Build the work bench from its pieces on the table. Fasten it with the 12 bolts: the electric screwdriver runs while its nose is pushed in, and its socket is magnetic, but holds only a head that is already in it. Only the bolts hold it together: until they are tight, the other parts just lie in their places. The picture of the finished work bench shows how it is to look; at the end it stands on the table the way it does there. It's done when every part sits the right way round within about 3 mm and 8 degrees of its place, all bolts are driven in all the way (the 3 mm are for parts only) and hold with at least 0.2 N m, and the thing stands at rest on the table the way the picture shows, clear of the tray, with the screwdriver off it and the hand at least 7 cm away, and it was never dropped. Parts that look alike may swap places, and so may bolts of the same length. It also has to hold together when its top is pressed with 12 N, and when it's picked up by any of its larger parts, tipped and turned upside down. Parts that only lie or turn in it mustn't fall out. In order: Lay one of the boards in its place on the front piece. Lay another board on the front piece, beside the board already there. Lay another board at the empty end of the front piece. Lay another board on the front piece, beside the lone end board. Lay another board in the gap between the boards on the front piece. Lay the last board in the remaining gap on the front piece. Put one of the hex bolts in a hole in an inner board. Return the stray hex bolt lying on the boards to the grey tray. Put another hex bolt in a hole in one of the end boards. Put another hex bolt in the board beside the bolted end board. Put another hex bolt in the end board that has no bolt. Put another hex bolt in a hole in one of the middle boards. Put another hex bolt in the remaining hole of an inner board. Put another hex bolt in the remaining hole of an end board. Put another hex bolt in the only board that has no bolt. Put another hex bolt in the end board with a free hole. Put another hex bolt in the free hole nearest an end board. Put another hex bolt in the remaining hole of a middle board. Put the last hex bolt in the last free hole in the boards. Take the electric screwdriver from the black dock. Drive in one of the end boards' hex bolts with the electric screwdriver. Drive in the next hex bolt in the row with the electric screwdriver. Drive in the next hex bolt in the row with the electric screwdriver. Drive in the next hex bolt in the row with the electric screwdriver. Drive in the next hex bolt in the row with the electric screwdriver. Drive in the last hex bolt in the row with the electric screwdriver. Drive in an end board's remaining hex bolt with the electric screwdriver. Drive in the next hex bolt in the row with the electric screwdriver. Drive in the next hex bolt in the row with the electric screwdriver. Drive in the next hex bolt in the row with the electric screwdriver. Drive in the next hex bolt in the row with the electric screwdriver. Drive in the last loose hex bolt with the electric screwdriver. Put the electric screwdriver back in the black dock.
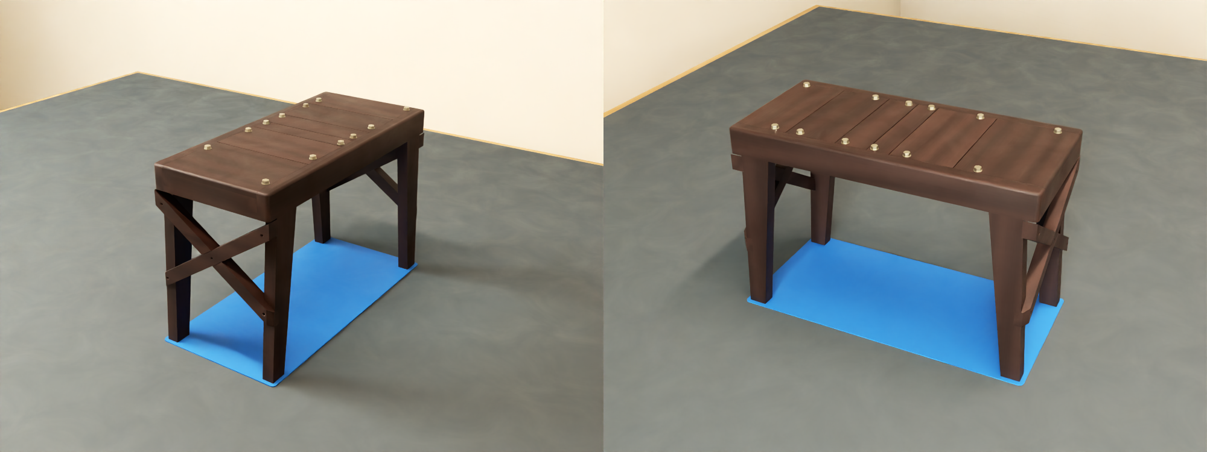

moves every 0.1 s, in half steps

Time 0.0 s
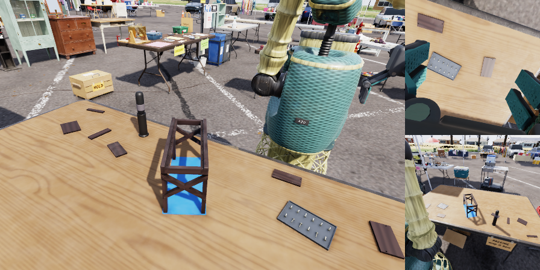C531 R629551387500600500589500454112e591457495

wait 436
R500498500
R500492500e488500498
R501486498e477502494
R503500487e468508476
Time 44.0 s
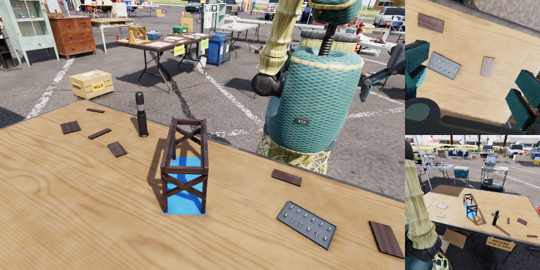C531 R630549387500600500589500454112e589457494

R507520472e462514452
R512552461500498500500e448526425
R513576453500496500460e454536412
R514588452500496500460
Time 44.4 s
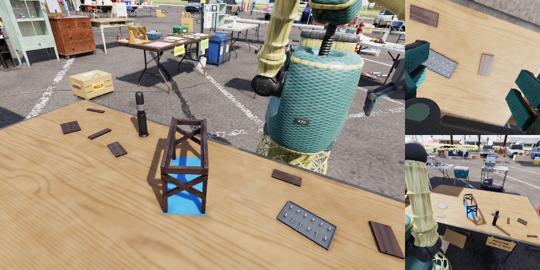C531 R631559379500600500590500456112e580463480

R514590452500494500460e507534425
R516592453498494499471
R513594451498494499500
R513594451497494500500
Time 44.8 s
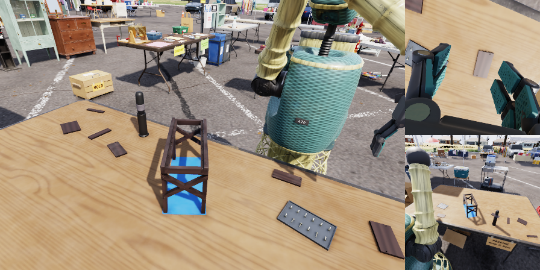C531 R634579368500600501591500459070e582471464

R516594453497492500500e518544429
R514592452498492499500
R513594451498494499500e513554428
R514594452499494502500e496564424
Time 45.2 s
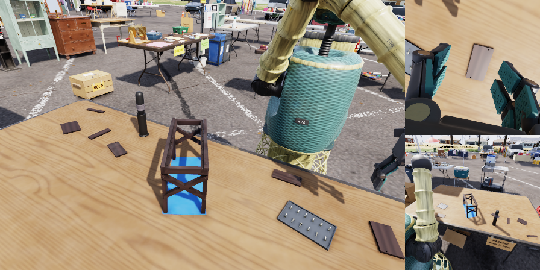C531 R638599358500600501593500464070e586481448

R516592453499494502500e489570423
R510590454498496499500e481574427
R509588461497496500500e487568437
R507576472
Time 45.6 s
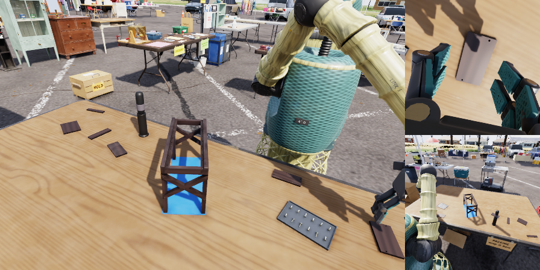C531 R640619348500600501595501468070e583497432

R506560484
R501540493
R498526499
hold
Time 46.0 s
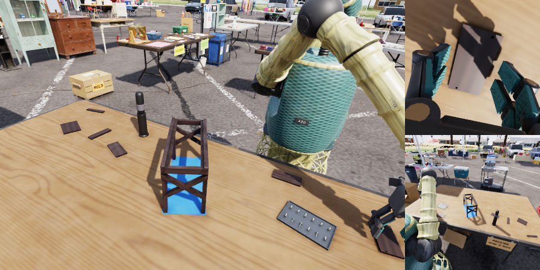C531 R641629346500600500595500468070e585503427

hold
hold
R500500500
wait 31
R500502500
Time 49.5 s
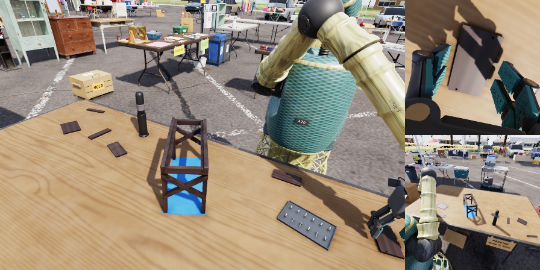C531 R641629346499600500595500468070e585503427

R500508500e484512492
R500512500
R497514500e481518489
R500512500500498500500
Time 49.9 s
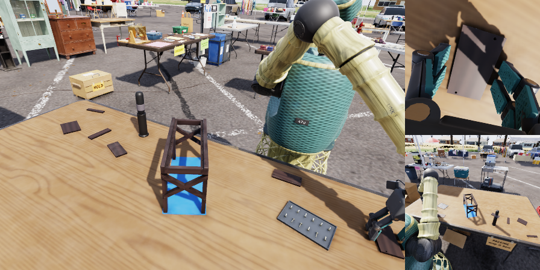C531 R641632346499600500595500468070e582505425

R500506500
hold
R502498501500500500460
R500500500500500500460
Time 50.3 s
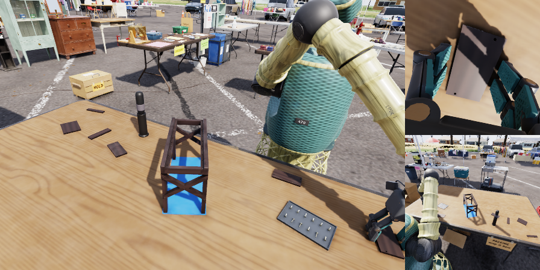C531 R641632346500600500595500469059e581506425

R500500500500500500460
R499500502500500500490
R500500500500500500490
R500500500500500500490
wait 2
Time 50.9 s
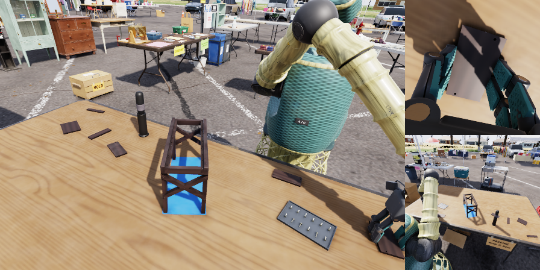C531 R641632346500600500595500469054e581506425

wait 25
R500494500
R497484500
R481474507500502500500
R462468518500504500500e465474523
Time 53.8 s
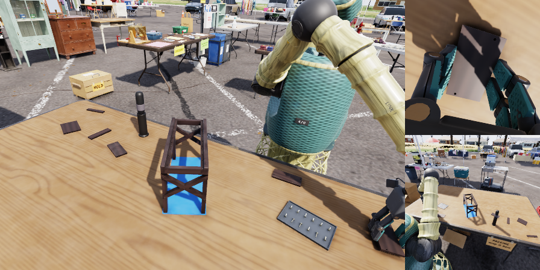C531 R639630347499600500595500468054e580504426

R437464526500506500500
R419464534500510500500
R410464539502514501500
R406464541502518501500e441456552
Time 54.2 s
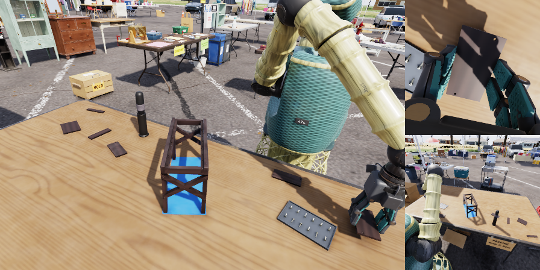C531 R623622353500600499592500461054e569495436

R403464541502520501500
R403462541502522501500
R406458541500524503500e453460562
R406456541502526504500
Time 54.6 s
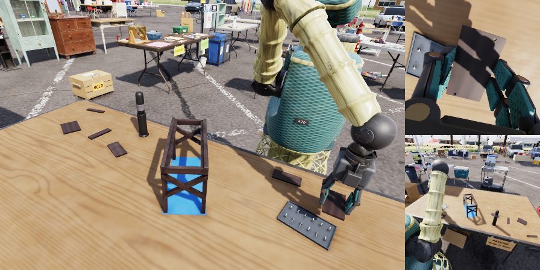C531 R603614362499600499585500447054e557486449

R406454541503528503500
R407452540500528503500e464462569
R410448539500530503500
R410446539500532503500
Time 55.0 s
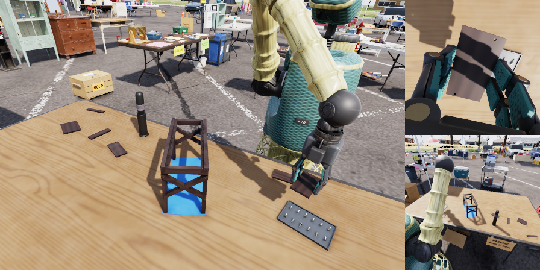C531 R582603371498600500571501430054e548477464

R411446538500532503500e477470572
R412446536500532503500
R411448535500532503500
R408448535500532503500e482478566
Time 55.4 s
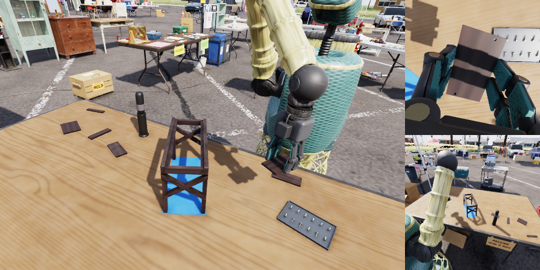C531 R563592379497600500553501415054e543471479

R407452537500530503500
R403456539499530504500e482484563
R401460537499530504500
R401466537500528503500
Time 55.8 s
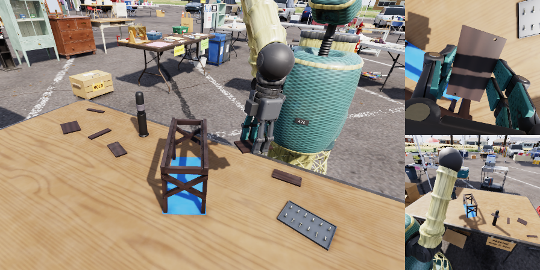C531 R542583387495600500532501405054e538468493

R400474536500526503500e480494546
R398480538500524503500
R398486538499522504500e477502540
R398492538499520504500
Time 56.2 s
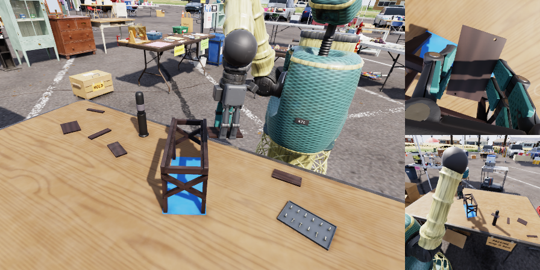C531 R520578396494600500515501401054e533468503

R400498536500518503500
R401504535500516503500e470510527
R415508530500512503500
R433512525499506502500
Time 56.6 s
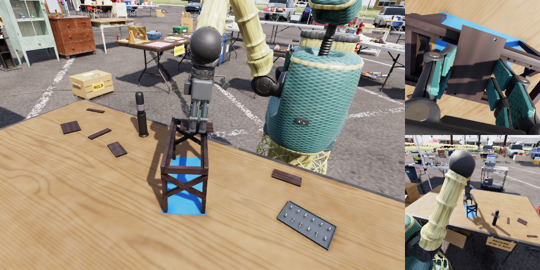C531 R500579403493600500503500400054e526470510

R459516515
R482518506
R496512502502502501500
R500504500
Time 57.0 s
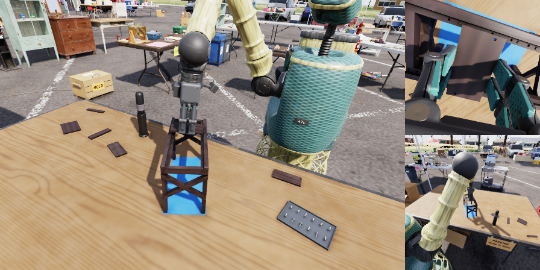C531 R494582405493600500501500400054e524471510

hold
hold
hold
hold
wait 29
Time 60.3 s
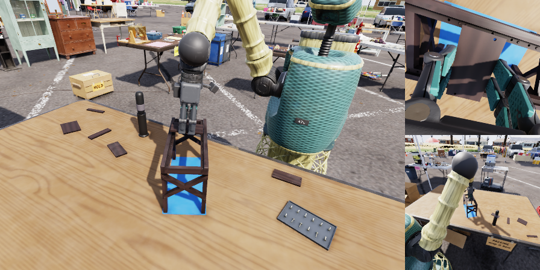C531 R494582405493600500501500400054e524471510

R502504501
R502512501
R502514501500498500500
R500512500
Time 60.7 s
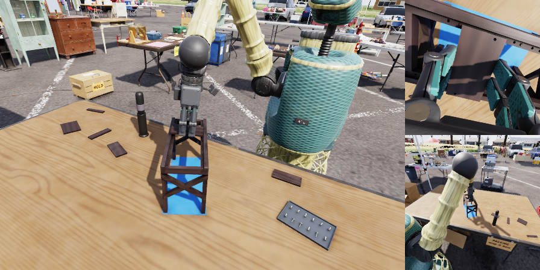C531 R494585406493600500502500400054e524471509

R503508500
R506504499
R506500499
hold
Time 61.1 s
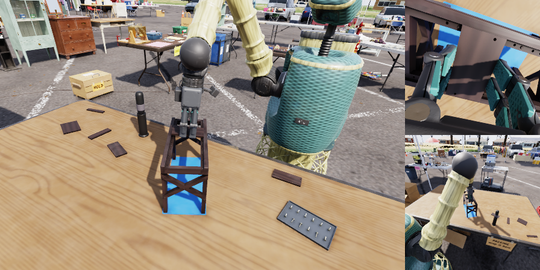C531 R495586406493600500502500400054e524471509

R503500500500500497500
R501502498499500494500
R500502500501500493500
R500502500499500494500e479510506
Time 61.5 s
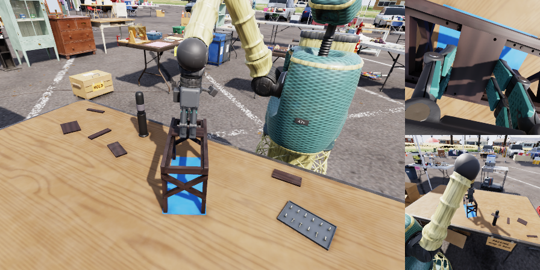C531 R494586406497600500502500400054e522473509

R500502500499500494500
R502502501
R500504500500500497500
hold
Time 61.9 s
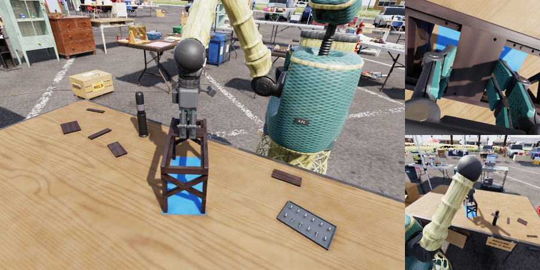C531 R494587405499600500502500400054e519474510

R500504500
hold
R502502501
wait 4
R500502500500500500514
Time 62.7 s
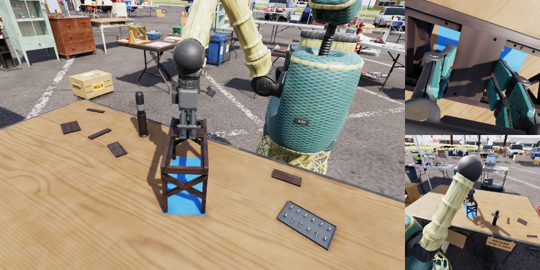C531 R494587406500600500502500400054e518474510

R500502500500500500509
hold
hold
hold
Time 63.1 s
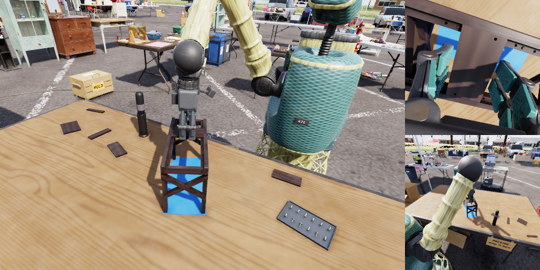C531 R494588406500600500502500400064e518474510

hold
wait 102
R502494501
R502488501
R502474501
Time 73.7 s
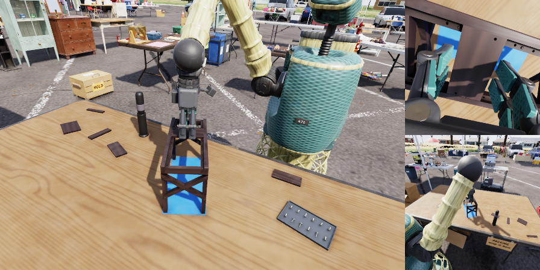C531 R494586406500600500502500400064e519474510

R500464500
R501458498e505494512
R501458498
R500468500
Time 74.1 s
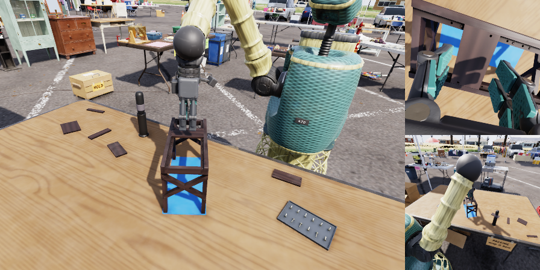C531 R494579406500600500502500400064e520472513

R500480500
R501490498
hold
hold
hold
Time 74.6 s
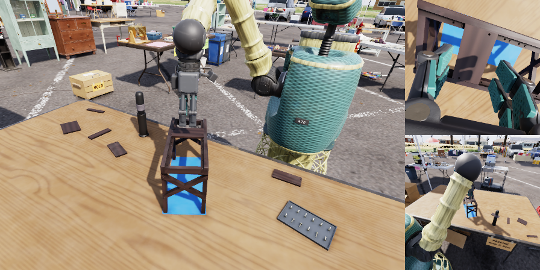C531 R494575406500600500502500400064e521472514

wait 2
R501500498 B500500502
R506500492500498500500 B500500508
R515500482500496500500 B500500515
R523498472502496501500e504502477 B500500523
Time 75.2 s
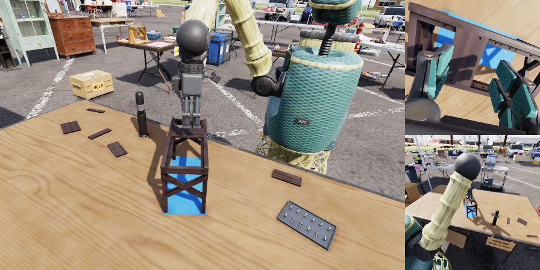C531 R498575401500600500506500400064e522472509

R527498468502494501500 B500500530
R528500469500494500500 B500500536
R530500470500494500500 B500500543
R532500472500494500500 B500500550
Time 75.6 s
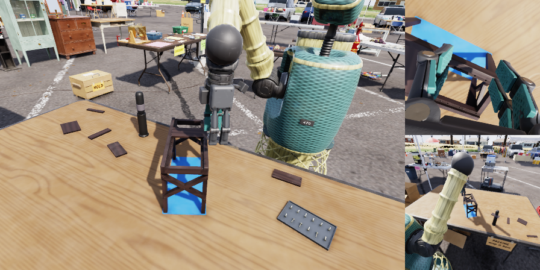C531 R515575383500600500518500402064e526472490

R532500472500494500500 B500500555
R530500476500494500500 B500500560
R528500482500494500500 B500500566
R530498483 B500500571
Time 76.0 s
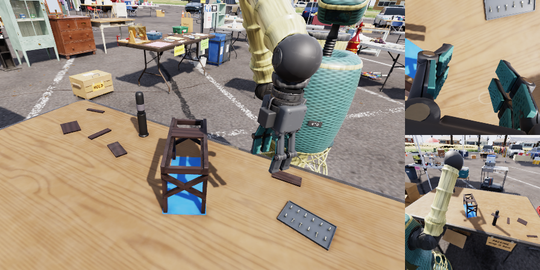C531 R552575355499600501542501409064e537472465

R528498485498496499500e506504487 B500500574
R525498489498496499500 B500500577
R518500494500496500500 B500500580
R519500495499496502500 B500500582
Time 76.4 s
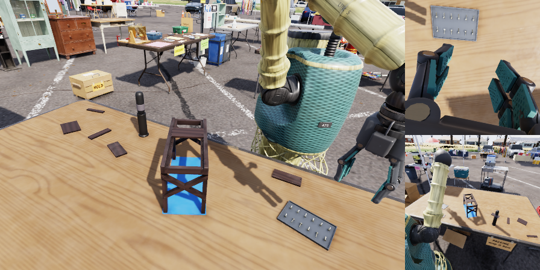C531 R598575337500600500564501423064e555473439

R518500497 B500500584
R514498499 B500500585
R508498499500498500500 B500500585
B500500584
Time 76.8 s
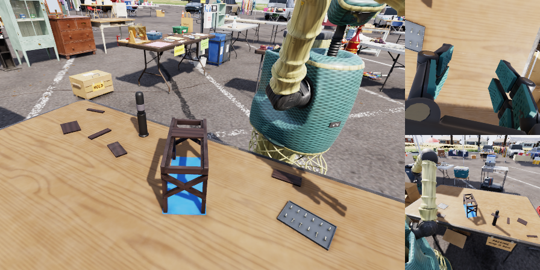C531 R649575331499600500582501443064e581473418

R499500502 B500500583
R496500502 B500500581
R493498499500502500500 B500500579
R490498499 B500500576
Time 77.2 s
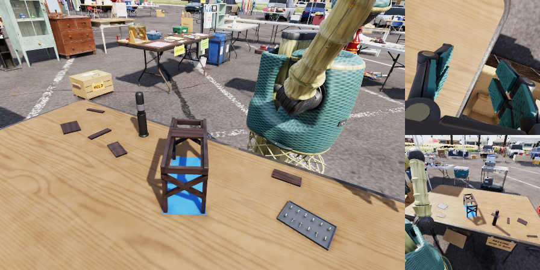C531 R690575336499600500592501462064e607473406

R486500498500502500500 B500500573
R483500496498504499500 B500500569
R480500493e478502495 B500500564
R476498491501504498500 B500500558
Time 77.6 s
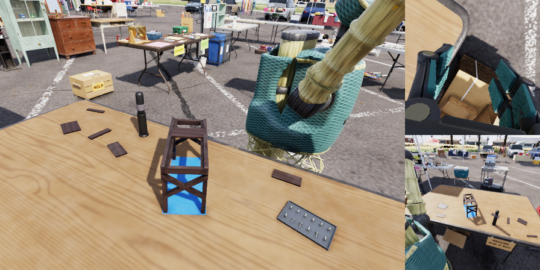C531 R728575350499600499598500483064e629472400

R472498487501504498500 B500500553
R470500486500504500500 B500500547
R470500486499506502500 B500500541
R469498482500506500500 B500500534
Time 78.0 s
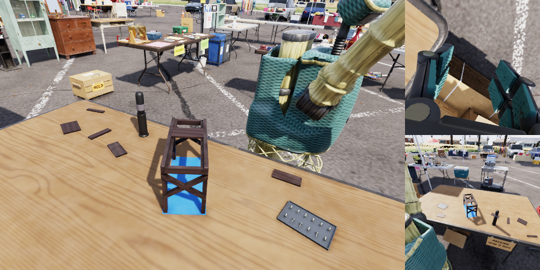C531 R746575360500600499600500493064e642472398

R465498479500506500500 B500500527
R464500478500506500500 B500500520
R465500479500506500500e470502493 B500500513
R464498478500506500500
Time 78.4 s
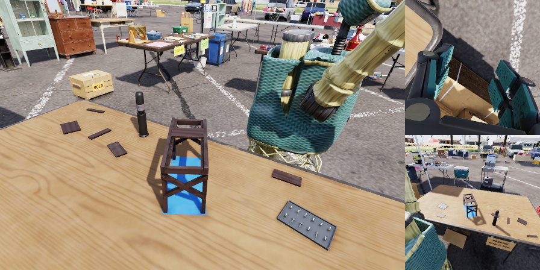C531 R749575362500600499600500495064e643472397

R464500478500506500500 B493500501
R472500484500506500500 B481500499
R478494495 B467500500
R487492500 B456500500
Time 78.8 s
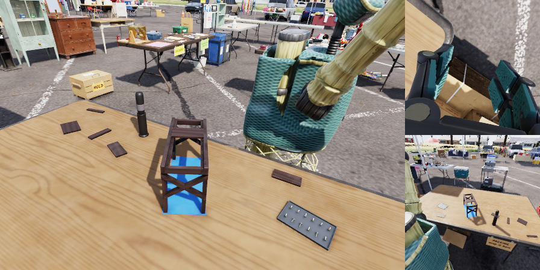C531 R737575362500600500600500492064e632472400

B447500500
B441500500
B440500501
B443500500
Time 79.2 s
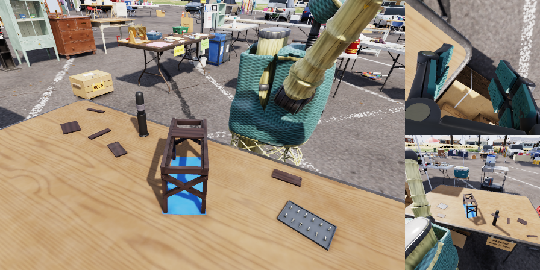C531 R716575376500600500600500492064e612472414

B449500500
B460500500
B473500500
B487500500
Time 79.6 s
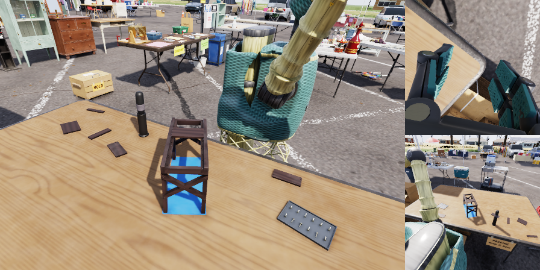C531 R702575385500600499600500492064e597472423

R503504497 B496500497
R495502493500502500500 B500500491
R478498489500504500500e482502493 B501500483
R466498485500506500500 B501500476
